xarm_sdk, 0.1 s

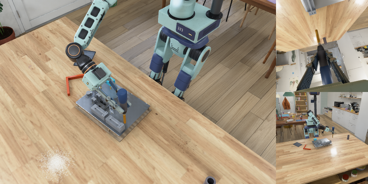R 659 231 1016, -9 87 -48, -99 -11 -1, 29. Base. Camera 1014 696 1765, -45 -48 -75, -72 69 0
arm.set_servo_cartesian([659.1, 231.5, 1015.8, -179.3, 61.5, -83.3])
arm.set_gripper_position(179)
base.move(0.0, 0.0, 0.0)

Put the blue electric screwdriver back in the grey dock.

arm.set_servo_cartesian([659.0, 231.2, 1016.5, -179.3, 61.6, -83.3])
arm.set_gripper_position(0)
base.move(0.0, 25.1, 0.0)
